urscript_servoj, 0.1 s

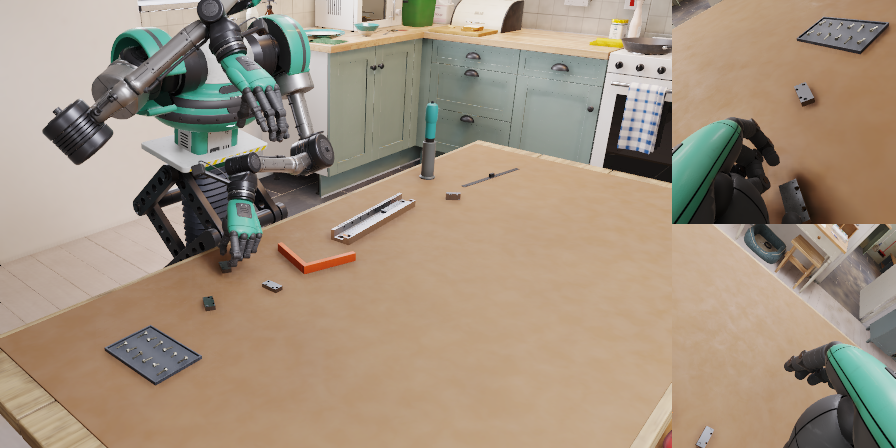R joints 70 58 -30 128 -113 106 -130, 446 -221 337, 0 0 -100, 100 0 0, 96, tips 15 -12 123, 21 106 124, 4 106 125, -13 107 122, -28 104 102. L joints 36 -1 -72 98 7 -71 60, 336 -241 20, -14 -29 -95, -90 43 0, 29, tips 16 -16 107, 16 -77 108, 6 -44 74, -10 -40 66, -21 -39 60. Torso joints 230. Base. Camera 1317 -1007 658, -60 69 -41, 75 66 1
servoj([1.2285, 1.0199, -0.5267, 2.2399, -1.9806, 1.8539, -2.2700]) # right
rq_move(0) # right
set_thumb([0.015, -0.012, 0.123]) # right
set_index([0.021, 0.106, 0.124]) # right
set_middle([0.004, 0.106, 0.125]) # right
set_ring([-0.013, 0.107, 0.122]) # right
set_little([-0.028, 0.104, 0.102]) # right
servoj([0.6299, -0.0247, -1.2567, 1.7036, 0.1263, -1.2322, 1.0390]) # left
rq_move(178) # left
set_thumb([0.016, -0.016, 0.107]) # left
set_index([0.016, -0.077, 0.108]) # left
set_middle([0.006, -0.044, 0.074]) # left
set_ring([-0.010, -0.040, 0.066]) # left
set_little([-0.021, -0.039, 0.060]) # left
set_torso([0.230])
set_base([0.000, 0.000, 0.0000])

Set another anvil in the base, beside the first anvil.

servoj([0.6225, -0.0199, -1.2617, 1.7020, 0.1190, -1.2234, 1.0423]) # left
set_base([0.000, 0.000, 0.0001])
